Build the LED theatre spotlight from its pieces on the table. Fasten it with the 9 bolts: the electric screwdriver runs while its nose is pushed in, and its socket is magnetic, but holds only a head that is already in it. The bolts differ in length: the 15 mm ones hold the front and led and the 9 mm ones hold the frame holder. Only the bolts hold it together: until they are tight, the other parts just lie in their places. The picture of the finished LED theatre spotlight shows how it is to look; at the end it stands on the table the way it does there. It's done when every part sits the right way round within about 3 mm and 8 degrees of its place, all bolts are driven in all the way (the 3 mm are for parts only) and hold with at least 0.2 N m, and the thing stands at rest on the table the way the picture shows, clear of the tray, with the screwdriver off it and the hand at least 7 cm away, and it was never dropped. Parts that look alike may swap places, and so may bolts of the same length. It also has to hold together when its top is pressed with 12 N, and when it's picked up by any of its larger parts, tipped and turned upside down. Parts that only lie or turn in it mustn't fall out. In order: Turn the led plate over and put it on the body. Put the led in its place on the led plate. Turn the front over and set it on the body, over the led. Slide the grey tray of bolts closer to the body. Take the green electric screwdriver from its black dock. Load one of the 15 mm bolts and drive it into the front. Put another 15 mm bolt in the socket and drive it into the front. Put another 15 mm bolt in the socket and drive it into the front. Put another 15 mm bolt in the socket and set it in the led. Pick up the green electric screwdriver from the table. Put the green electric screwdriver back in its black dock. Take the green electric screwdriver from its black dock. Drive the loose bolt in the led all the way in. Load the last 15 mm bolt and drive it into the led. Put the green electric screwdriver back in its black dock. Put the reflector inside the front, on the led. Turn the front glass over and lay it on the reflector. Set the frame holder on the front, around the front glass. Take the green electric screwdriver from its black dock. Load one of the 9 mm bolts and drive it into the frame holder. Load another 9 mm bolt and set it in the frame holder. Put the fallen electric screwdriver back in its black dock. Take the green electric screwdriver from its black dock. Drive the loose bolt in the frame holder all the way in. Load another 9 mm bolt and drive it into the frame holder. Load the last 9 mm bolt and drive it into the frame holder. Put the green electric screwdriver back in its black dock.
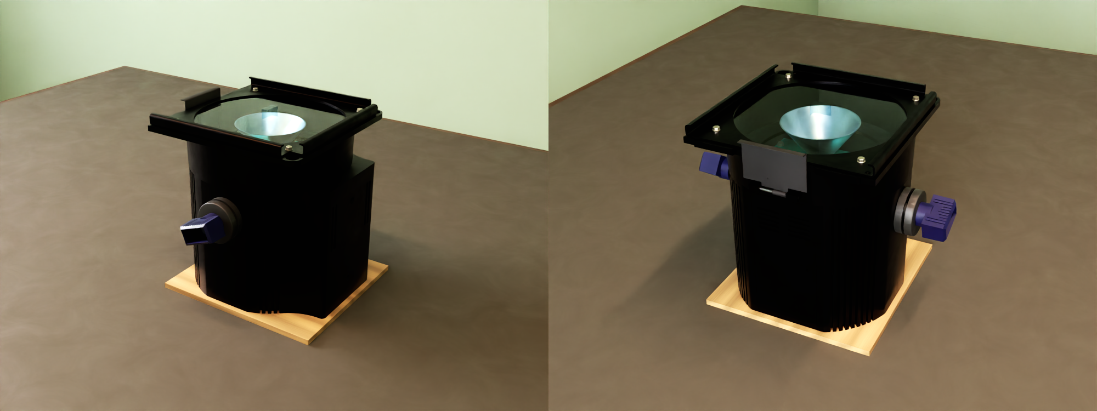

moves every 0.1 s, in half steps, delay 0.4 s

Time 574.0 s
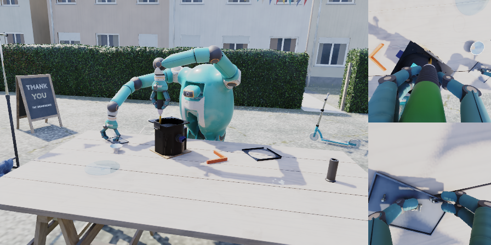C515 R378642662487599504405487527040t500471630i512528631m488528631e412553722 L466571613502600498404502529026t500521644i512477646m488478646e538497611

R506500516
R506500516
R506502516
R505500518
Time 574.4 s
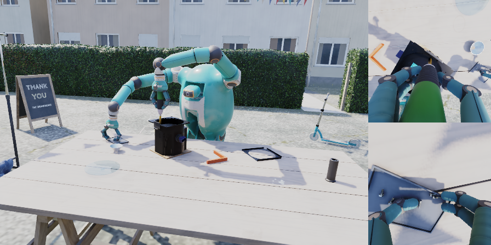C515 R379642665487599504405487527040t500471630i512528631m488528631e411552725 L466571613502600498404502529026t500521644i512477646m488478646e538497611

R505500518
R503500517
R504496512
R501486506
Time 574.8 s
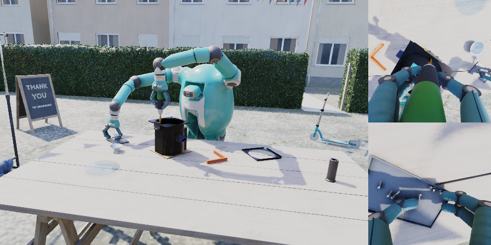C515 R380642668487599504405487528040t500471630i512528631m488528631e410551729 L466571613502600498404502529026t500521644i512477646m488478646e538497611

R500476497e497480500
R497472493
R496476495
R500488497
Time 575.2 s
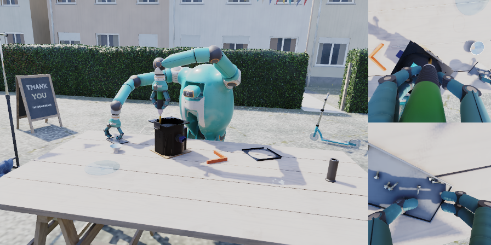C515 R381642672487599504405487528040t500471630i512528631m488528631e409550733 L466571613502600498404502529026t500521644i512477646m488478646e538497611

hold
hold
hold
hold
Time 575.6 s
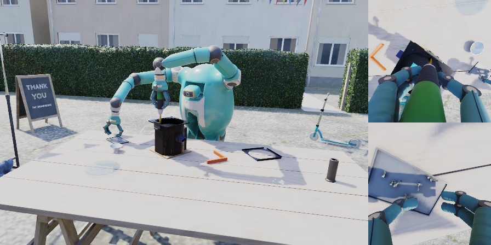C515 R381637671487599505405487527040t500471630i512528631m488528631e408546733 L467571613502600498404502529026t500521644i512477646m488478646e538497611

hold
hold
hold
hold
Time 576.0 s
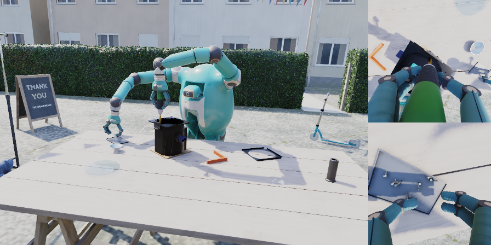C515 R381636671487599505405487528040t500471630i512528631m488528631e408546733 L466571613502600498404502529026t500521644i512477646m488478646e538497611

hold
hold
hold
hold
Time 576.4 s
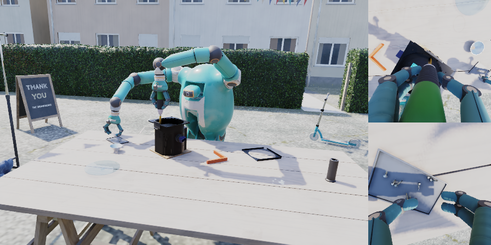C515 R381636671487599504405487528040t500471630i512528631m488528631e408546733 L466571613502600498404502529026t500521644i512477646m488478646e538497611

hold
hold
hold
hold
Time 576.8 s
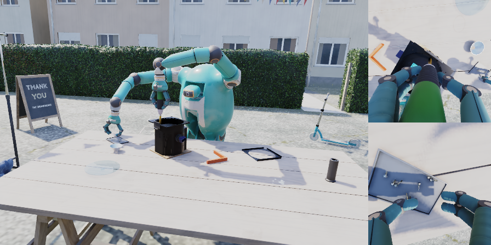C515 R381636671487599504405487528040t500471630i512528631m488528631e408546733 L466571613502600498404502529026t500521644i512477646m488478646e538497611

hold
hold
hold
hold
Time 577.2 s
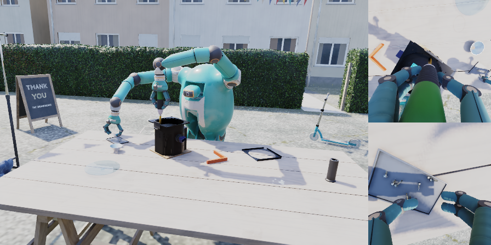C515 R381636671487599504405487528040t500471630i512528631m488528631e408546733 L466571613502600498404502529026t500521644i512477646m488478646e538497611

hold
hold
hold
hold
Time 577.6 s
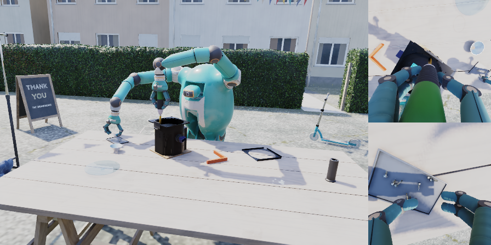C515 R381636671487599504405487528040t500471630i512528631m488528631e408546733 L466571613502600498404502529026t500521644i512477646m488478646e538497611

hold
hold
hold
hold
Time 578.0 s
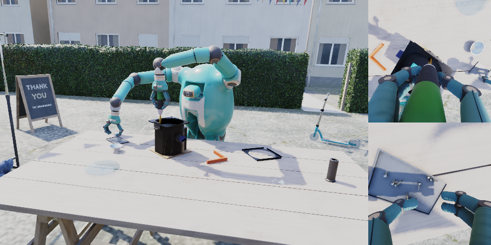C515 R381636671487599504405487528040t500471630i512528631m488528631e408546733 L466571613502600498404502529026t500521644i512477646m488478646e538497611

hold
hold
hold
hold
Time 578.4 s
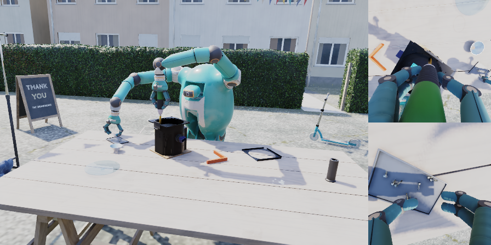C515 R381636671487599504405487528040t500471630i512528631m488528631e408546733 L466571613502600498404502529026t500521644i512477646m488478646e538497611

hold
hold
hold
hold
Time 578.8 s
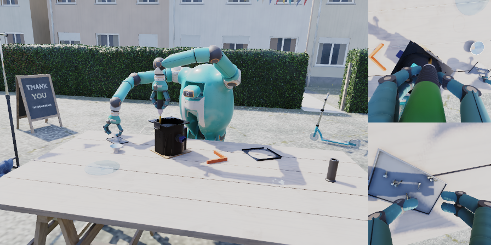C515 R381636671487599504405487528040t500471630i512528631m488528631e408546733 L466571613502600498404502529026t500521644i512477646m488478646e538497611

hold
R500498497503490500500t500501500i500499500m500499500
R499492494504472498500
R501486488505448496500t500503500
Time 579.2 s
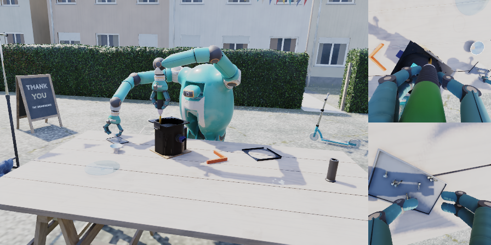C515 R381636671487599504405487528040t500471630i512528631m488528631e408546733 L466571613502600498404502529026t500521644i512477646m488478646e538497611

R503480485507422493500t500505499i500498499m500497499
R504476483508406491500t500508497i500495498m500495498
R500476483508402491500t500511495i500491496m500491496e502486487
R500476483508400491500t500509496i500492497
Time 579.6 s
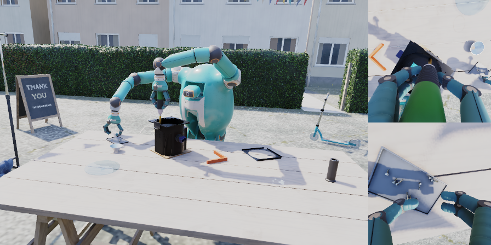C515 R381635670488599505402487518039t500472629i512527631m488527631e408546733 L466571613502600498404502529026t500521644i512477646m488478646e538497611

R500476483507400493500t500509497i500492498m500492498
R501478484507400493500t500504500i500496500m500496500
R503476482506400492500t500506499i500495499m500494499
R503474482505398493500t500504500i500496500m500496500e501488488
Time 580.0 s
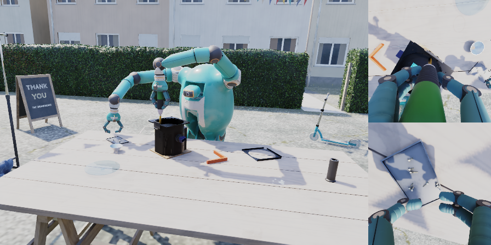C515 R381630667491600503411493454026t500480627i512523629m488523629e408544731 L466571613502600498404502529026t500521644i512477646m488478646e538497611

R501474481502398494500t500505499i500495499m500495499
R501474481502400494500t500503500i500496500m500496500
R503476482502400494500t500503501i500496501m500497501
R501488484502412494500t500499502i500499502m500500502
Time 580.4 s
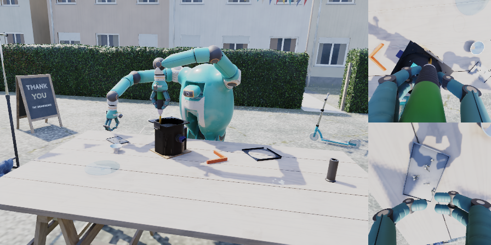C515 R382625664495600503466501406010t500488625i512515627m488515627e409543729 L466571613502600498404502529026t500521644i512477646m488478646e538497611

R502506487501432496500t500493505i500503504m500503504e504504483
R500522493501458498500i500503503
R497530498500482500500
R500528500
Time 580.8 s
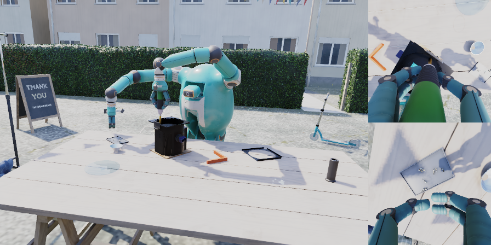C515 R382619660498600501540502408001t500493625i512510627m488510627e409541727 L466571613502600498404502529026t500521644i512477646m488478646e538497611

R500514500
hold
hold
hold
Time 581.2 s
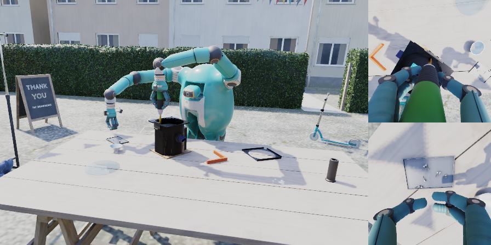C515 R382623658500600501569501428009t500486629i512512630m488513631e410543724 L466571613502600498404502529026t500521644i512477646m488478646e538497611

hold
hold
hold
hold
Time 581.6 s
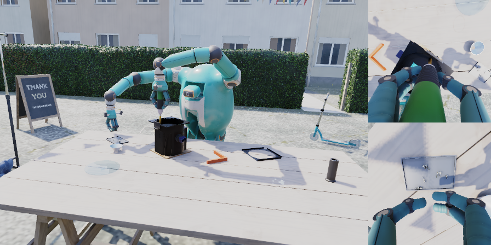C515 R382624658500600501569501428010t500486630i512513630m488513631e410544723 L467571613502600498404502529026t500521644i512477646m488478646e538497611

hold
hold
hold
hold
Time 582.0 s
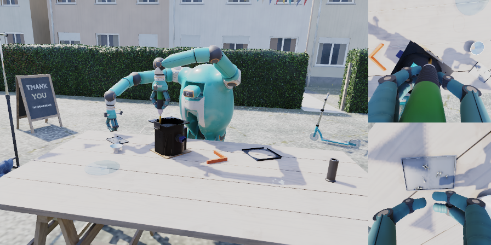C515 R382625658500600501569501428010t500486630i512513630m488513631e410544723 L466571613502600498404502529026t500521644i512477646m488478646e538497611

hold
Lt500481492
hold
hold
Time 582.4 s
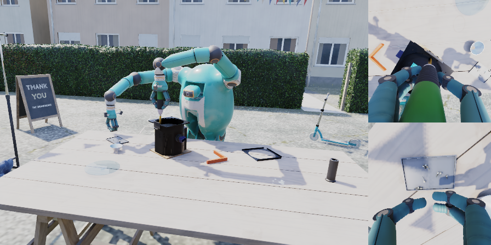C515 R382625658500600501569501428010t500486630i512513630m488513631e410544724 L466571613502600498404502529026t500521644i512477646m488478646e538497611

hold
hold
hold
hold
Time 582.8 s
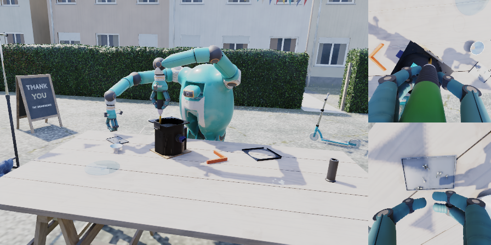C515 R382625658500600501569501428010t500486630i512513630m488513631e410544724 L466571613502600498404502529026t500521644i512477646m488478646e538497611

hold
hold
hold
hold
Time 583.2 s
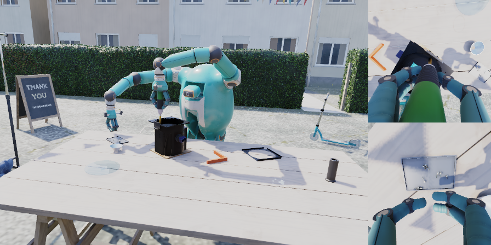C515 R382625658500600501569501428010t500486630i512513630m488513631e410544724 L466571613502600498404502529026t500521644i512477646m488478646e538497611

hold
hold
hold
hold
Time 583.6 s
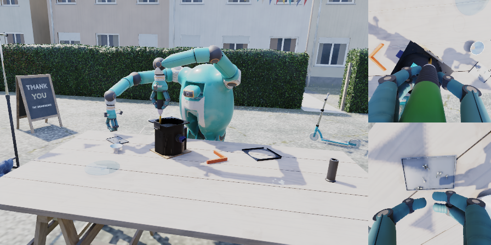C515 R382625658500600501569501428010t500486630i512513630m488513631e410544724 L466571613502600498404502529026t500521644i512477646m488478646e538497611

hold
hold
hold
hold
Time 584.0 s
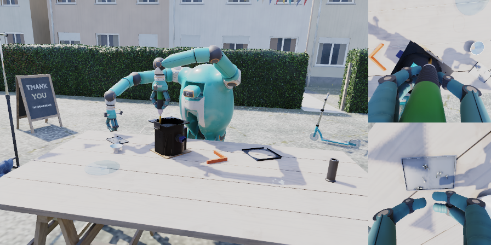C515 R382625658500600501569501428010t500486630i512513630m488513631e410544724 L466571613502600498404502529026t500521644i512477646m488478646e538497611

hold
hold
hold
hold
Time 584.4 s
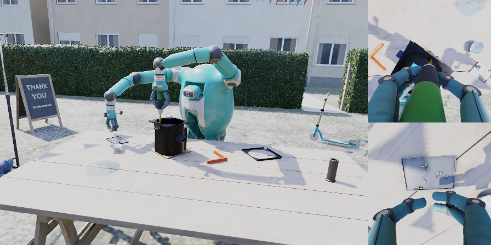C515 R382625658500600501569501428010t500486630i512513630m488513631e410544724 L466571613502600498404502529026t500521644i512477646m488478646e538497611

hold
hold
hold
hold
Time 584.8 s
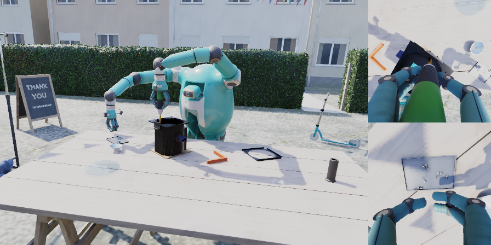C515 R382625658500600501569501428010t500486630i512513630m488513631e410544724 L466571613502600498404502529026t500521644i512477646m488478646e538497611

hold
hold
hold
hold
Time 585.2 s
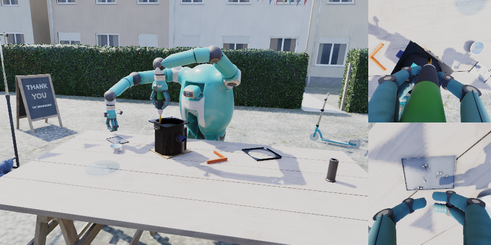C515 R382625658500600501569501428010t500486630i512513630m488513631e410544724 L466571613502600498404502529026t500521644i512477646m488478646e538497611

hold
hold
hold
hold
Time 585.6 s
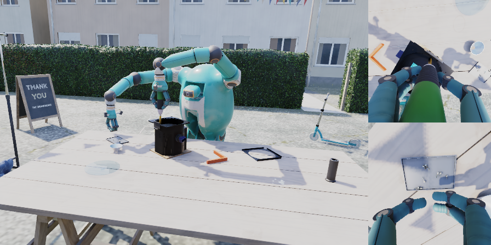C515 R382625658500600501569501428010t500486630i512513630m488513631e410544724 L466571613502600498404502529026t500521644i512477646m488478646e538497611

hold
hold
hold
hold
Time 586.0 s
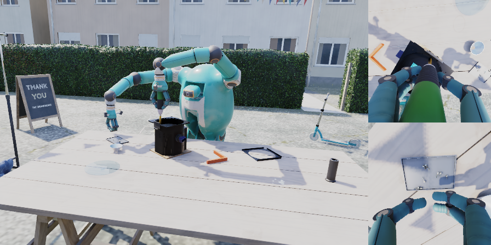C515 R382625658500600501569501428010t500486630i512513630m488513631e410544724 L466571613502600498404502529026t500521644i512477646m488478646e538497611

hold
hold
hold
hold
